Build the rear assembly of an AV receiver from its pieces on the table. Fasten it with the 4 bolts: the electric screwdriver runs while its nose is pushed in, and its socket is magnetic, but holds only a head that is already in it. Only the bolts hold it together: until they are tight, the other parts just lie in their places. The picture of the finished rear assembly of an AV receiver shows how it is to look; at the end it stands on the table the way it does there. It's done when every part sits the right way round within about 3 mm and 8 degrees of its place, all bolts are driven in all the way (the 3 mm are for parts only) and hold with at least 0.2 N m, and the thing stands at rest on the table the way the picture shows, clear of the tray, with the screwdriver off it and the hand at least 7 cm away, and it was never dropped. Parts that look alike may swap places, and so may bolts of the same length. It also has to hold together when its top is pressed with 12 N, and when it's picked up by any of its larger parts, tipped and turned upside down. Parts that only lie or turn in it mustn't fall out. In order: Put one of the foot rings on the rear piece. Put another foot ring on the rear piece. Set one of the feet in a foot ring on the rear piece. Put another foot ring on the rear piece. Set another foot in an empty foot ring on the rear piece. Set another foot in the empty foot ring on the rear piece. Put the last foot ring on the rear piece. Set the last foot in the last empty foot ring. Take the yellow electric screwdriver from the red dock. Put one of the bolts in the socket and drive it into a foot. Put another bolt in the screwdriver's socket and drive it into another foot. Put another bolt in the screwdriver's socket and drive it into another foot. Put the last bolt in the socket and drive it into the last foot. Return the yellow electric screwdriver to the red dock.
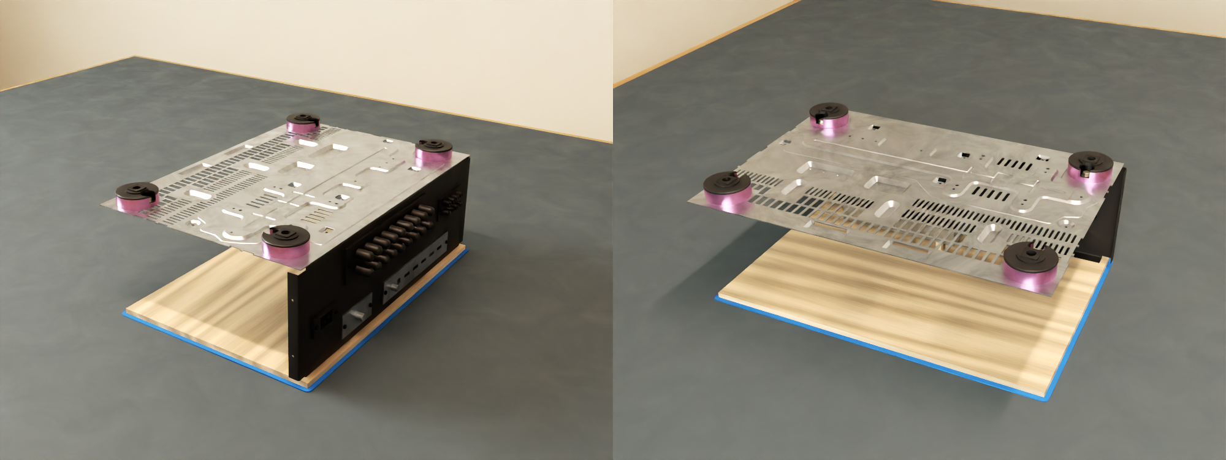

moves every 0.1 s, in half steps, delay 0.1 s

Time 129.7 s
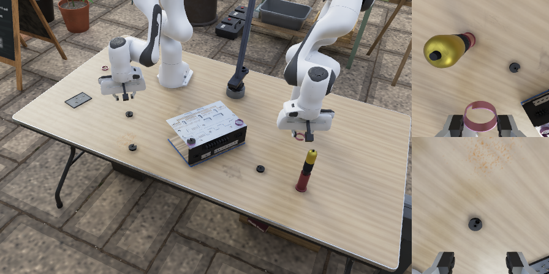C543 R419776599500600501403500474056e459646673 L598751518501600500400501502036e643646613

R501528513 L387486507501504502500
R501526513 L389488511
R503528512 L391490516
R502528510 L391494521500504500500
R503526512 L391500525
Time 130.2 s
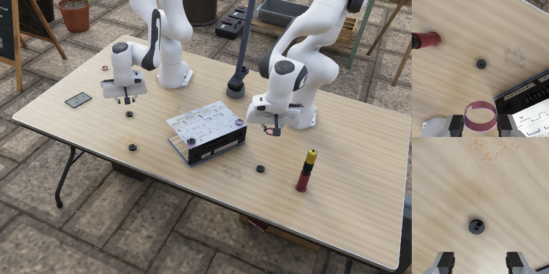C543 R420783602499600501403499474056e455648670 L569747521501600500400501503036e632645607

R503524512 L392506527
R501522508 L395508530501504502500
R503520507 L396510532
R502518505 L397512535
R502516505 L398514542498502501500
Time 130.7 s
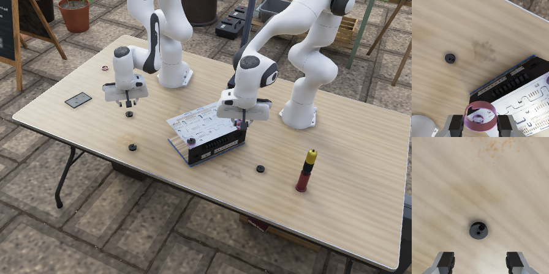C543 R420789604499600501403499474056e452649667 L543748528501600501400501506036e621646602

R502516505 L399518548498504501500
R502514505 L400522552
R502514505 L404526554501502502500
R502512504 L407528557501502502500
R502512504 L410530558501504502500
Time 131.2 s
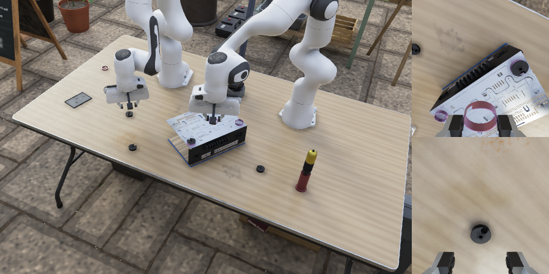C543 R421793606499600501403499474056e449650664 L514754542501600500400501508036e603650598

R502512504 L412532557
R501510502 L414532558
R501508502 L415536560e439530506
R501506502 L417540564
R501508502 L425544562498502501500
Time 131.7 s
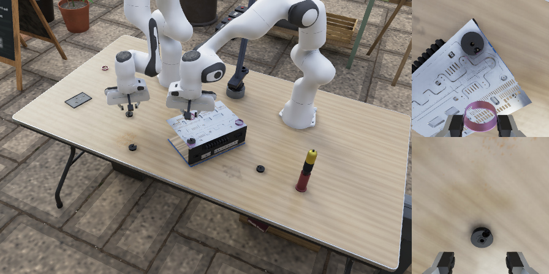C543 R421796607499600501403499474056e447652662 L491763558501600501400501509036e587658598

R500508500 L437542555
R498506501 L450538545
R498504501 L463532530
R500504500 L475526518
R500506500 L487522510
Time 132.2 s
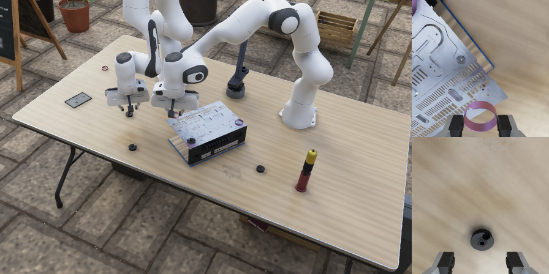C543 R421797607499600501403499474056e446652661 L478772569501600500401501510036e578665599

R500504500 L494516505
hold
L500502500
hold
hold
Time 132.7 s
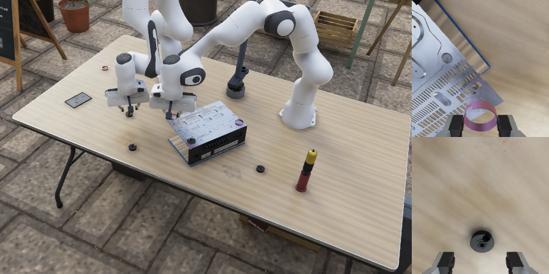C543 R421798607499600501403499474056e446653661 L476776571501600500401501510036e576667599

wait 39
L499504498
L498514496502502499500
L498522496
L499520498
L500514500
L500510500
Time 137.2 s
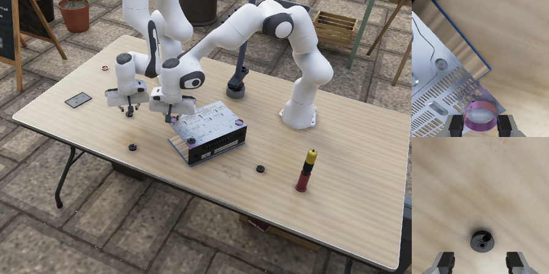C543 R421798607499600501403499474056e446653661 L476780570501600501401501511036e574668598

L500508500
L500506500
hold
L500502500
hold
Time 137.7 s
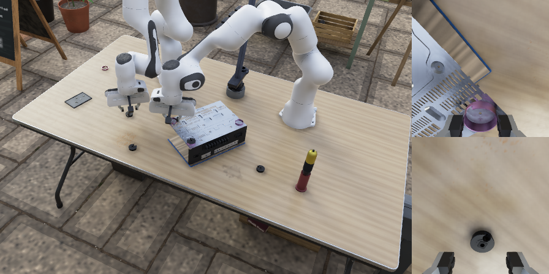C543 R421798607499600501403499474056e446653661 L476781570501600501401501511036e573669598

hold
hold
hold
L501500502500500500514
L501500502500500500512
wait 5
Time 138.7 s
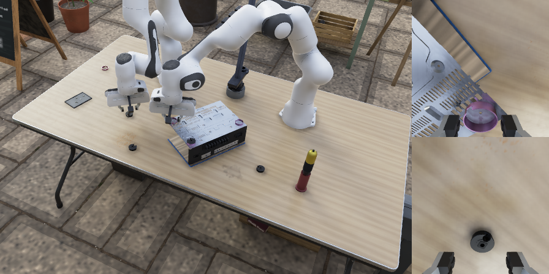C543 R421798607499600501403499474056e446653660 L476781570501600501401501511048e573669598

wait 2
L499486498
L499472498
L499462498
L502464499
L502470499
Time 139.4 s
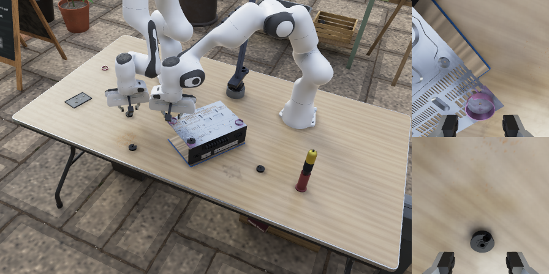C543 R421798607499600501403499474056e446653661 L476776570501600501401501511048e575667598

L500476500
L501488502
hold
L500500500
hold
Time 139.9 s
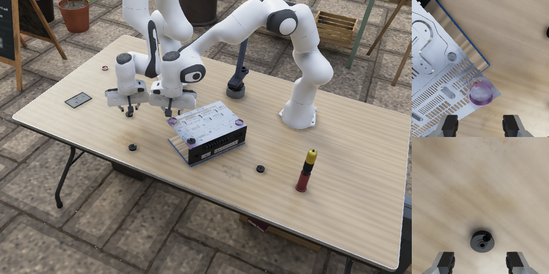C543 R421798607499600501403499474056e446653660 L476771570501600501401501511048e577665599

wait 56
R499502503
R496512511500502500500
R492524521e474510492
R493530523
R491530519
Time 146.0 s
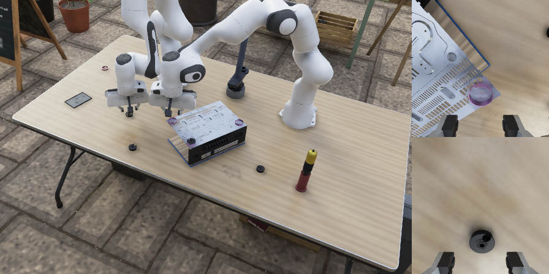C543 R420801610499600501403499475056e442655659 L476771570501600501401501511048e577665599

R496526511
R497520503
R499514498
R499510498
hold
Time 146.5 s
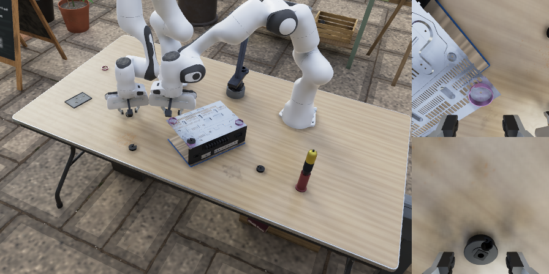C543 R419807611499600501403499475056e439657655 L476771570501600501401501511048e577665599

R500502500
hold
R500500500500500500460
R500500500500500500460
R500500500500500500460
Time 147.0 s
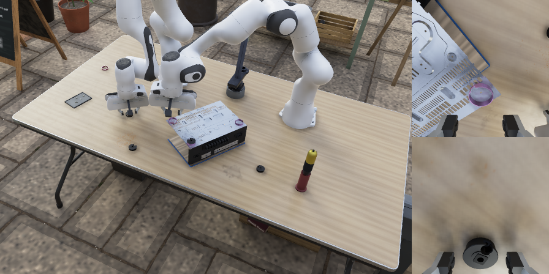C543 R419807611499600501403499475056e439658654 L476771570501600501401501511048e577665599

R500500500500500500460
R500500500500500500490
R500500500500500500490
R500500500500500500490
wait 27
L500498500500500500508
R500488500 L507490492
R500472500 L515480480
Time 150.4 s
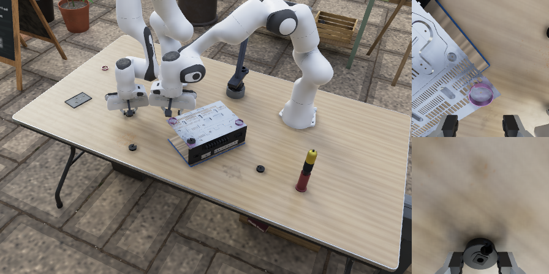C543 R419807611499600501403499475036e439658654 L476771570501600501401501511054e577665599

R504456494500498500500 L535478460
R510448484500494500500 L555486442
R520440467500486500500 L572494430
R531438453502478499500 L578502430
R540444447502474499500 L580510433
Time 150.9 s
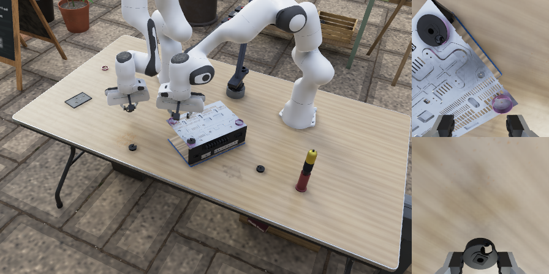C543 R421796608499600501405499470036e446651663 L487767559501600500401501511056e585660597

R544452447500472500500 L581514432
R549458447500472500500 L584516438500498500500
R550460446500472500500 L590518442
R553462447499472498500 L592522445
R556462448499470498500 L592524447
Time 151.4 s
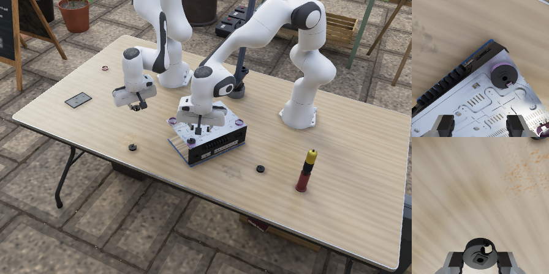C543 R433783594499600501415500447036e457648668 L509771542500600501401500510056e594656594

R558464449500472500500 L594524451
R563468454500472500500 L596524454
R568472456500472500500 L596528461
R571474457499472498500 L596530465500498500500
R575478462499472498500 L599534471
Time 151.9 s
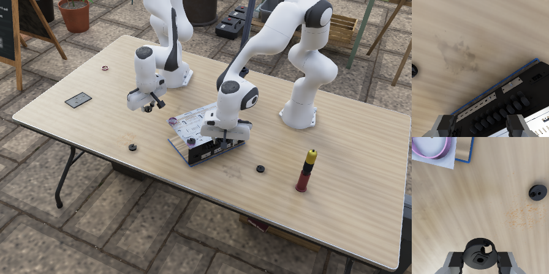C543 R449774581499600501432500427036e463647668 L534778529500600501401500511056e601653591

R577484465500472500500 L599538475499498498500
R574488469500476500500 L596540479
R568492476499482498500 L594540479
R557498481499490498500 L585542484
R546506486 L570542486
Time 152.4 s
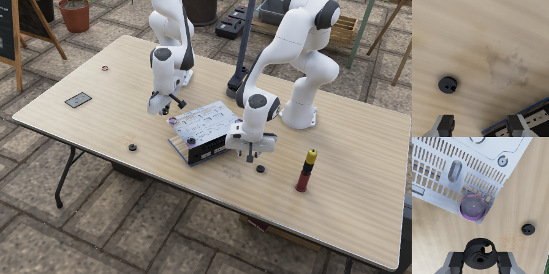C543 R469770573499600501451500413036e465648665 L560787523500600501400500510056e606653587

R533512491 L551538492
R525516493 L535530495
R514516496 L520524500
R505516498 L512520501
R502510499 L504514500
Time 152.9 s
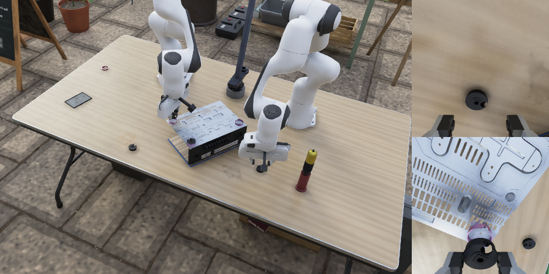C543 R477774570499600501452500412036e463650660 L572797521500600501400500509056e604656581

hold
hold
hold
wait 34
R498504501495500494500
R497510503492500486500
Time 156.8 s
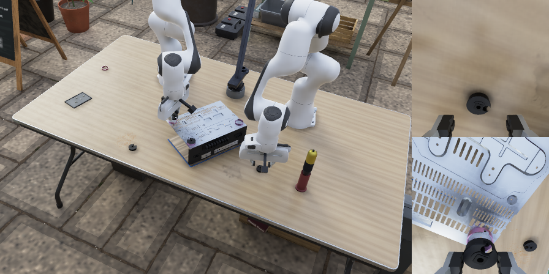C543 R477775570500600500452500412036e463650660 L573798521501600501400501509056e604656580

R495512504491500484500
R495510502492500486500
R495508502496500491500
R495508502498500495500
R498506501499500498500
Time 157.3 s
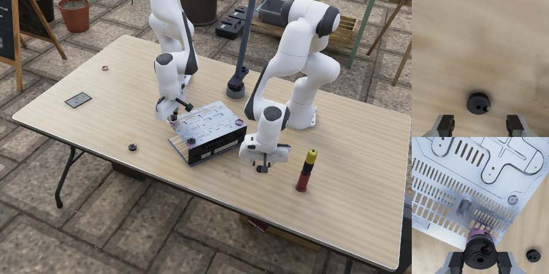C543 R476777571511599494452500412036e461650660 L573798521501600501400501509056e604656580

R498506501
R500504500
R500504500
hold
R498500501
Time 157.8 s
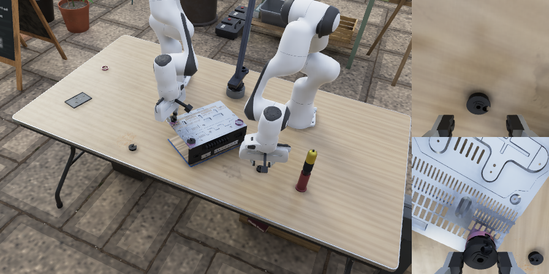C543 R476779571511599494452500412036e460651659 L573798521501600501400501509056e604656580

hold
R498500501
R498502501502500504500
R498504501503500507500
R502504499507500510500
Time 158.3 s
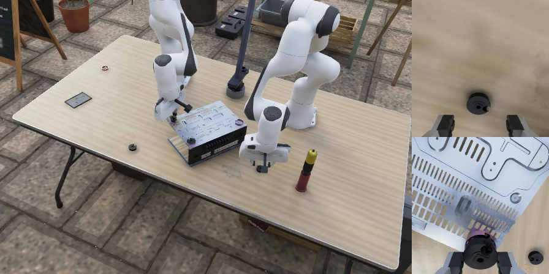C543 R475779571510599494452500412036e460651659 L573798521501600501400501509056e604656580

R502504499508500512500
R500506500506500513500
R501506502505500511500
R502504499503500507500
hold
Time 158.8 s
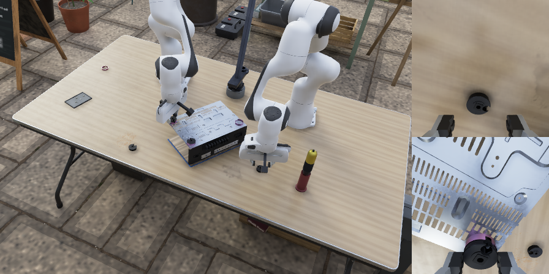C543 R476780571500600499452500412036e461651657 L573798521501600501400501509056e604656580

R500502500
hold
R499502498
hold
hold
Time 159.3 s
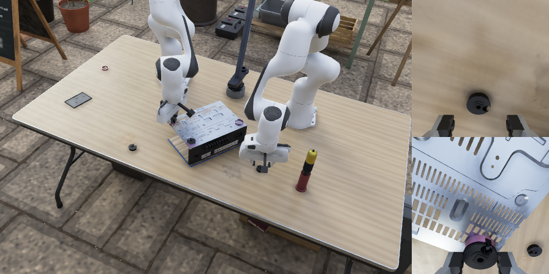C543 R476781571499600500452499412036e460652656 L573798521501600501400501509056e604656580

R502500499
hold
hold
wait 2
R500500500500500500515
R500500500500500500512
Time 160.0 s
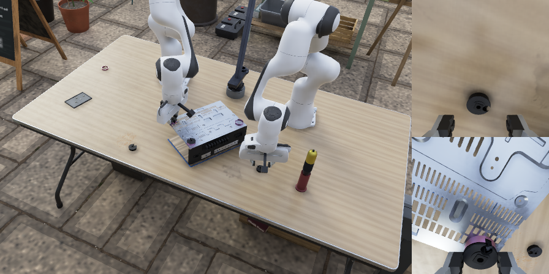C543 R476781571499600500452499412036e460652656 L573798521501600501400501509056e604656580

hold
hold
R500492500
R500478500
R500468500
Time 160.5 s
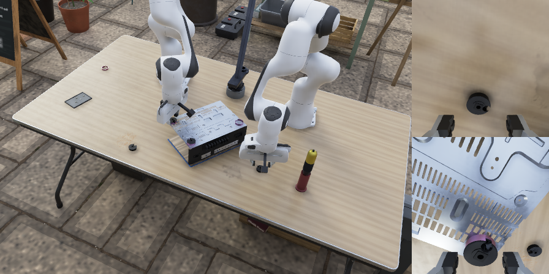C543 R476780571499600500452500412048e461652656 L573798521501600501400501509056e604656580

R500464500
R500468500
R502472499
R500482500
R500490500
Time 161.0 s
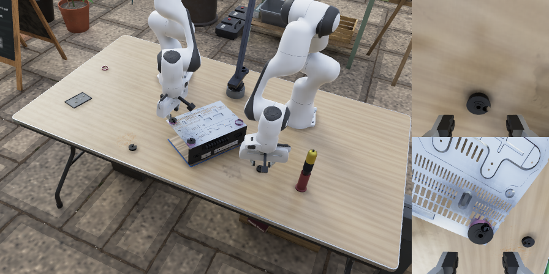C543 R476771571499600500452499412048e465649663 L573798521501600501400501509056e604656580

hold
hold
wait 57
L501502502498492501500
L502506505498480501500
L504510509500472500500
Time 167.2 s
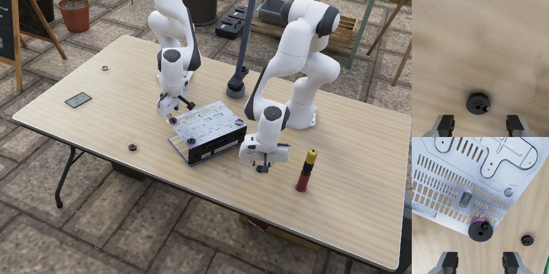C543 R476771571499600500452499412048e465649663 L573798521500600500400500505056e604656580

L502512510500468500500
L500512511500468500500
L502512510500468500500
L503512507500466500500
L501510508500468500500
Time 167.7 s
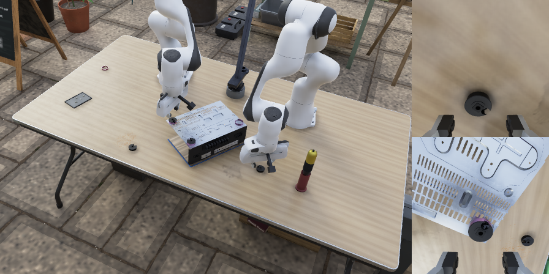C543 R476771571499600500452499412048e465649663 L574802524500600500404500472056e601658580

L499512507500474500500
L501518506500482500500
L501520506
L501518502500498500500
L500514500
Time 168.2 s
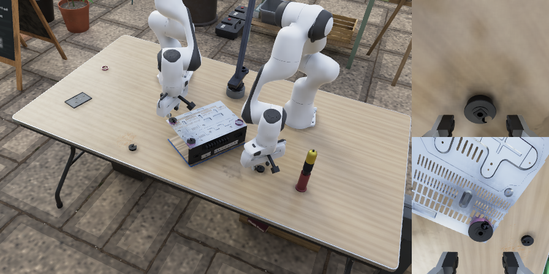C543 R476771571499600500452499412048e465649663 L574806525500600500409500459056e598660578

L500512500
L500506500
hold
hold
L498500501500500500460
L498500501500500500460
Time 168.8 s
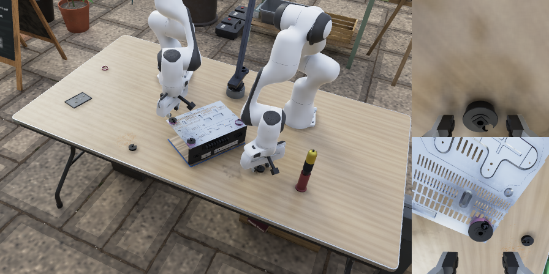C543 R476771571499600500452499412048e465649663 L574808525500600500409500459056e597661577

L500500500500500500460
L500500500500500500460
L500500500500500500490
L500500500500500500490
L500500500500500500490
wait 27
R496498500500500500508 L500498500
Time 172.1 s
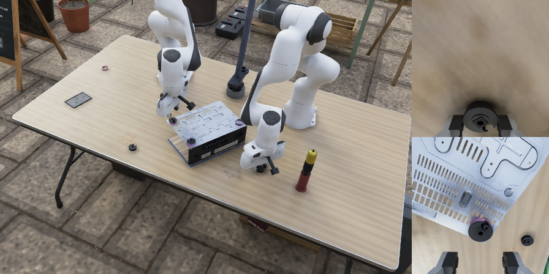C543 R476771571499600500452499412048e465649663 L574808525500600500409500459036e597661577

R483486501 L500492500
R463474506 L499484498
R433470513500502500500 L499476498
R410476519502504499500 L500470500
R397482525500508500500 L498464505500502500500
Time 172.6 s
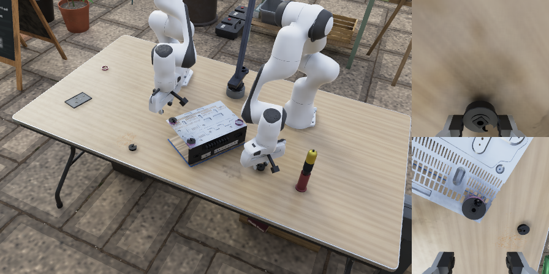C543 R463765573499600500451500413056e467647669 L574803525500600500409500459036e599658580

R396484527500508500500 L494458511500504500500
R397486529500508500500 L491454515500508500500
R398488531501510502500 L490454518502510499500
R397488535501510502500 L489452518502512499500
R397490540501510502500 L489452520500512500500
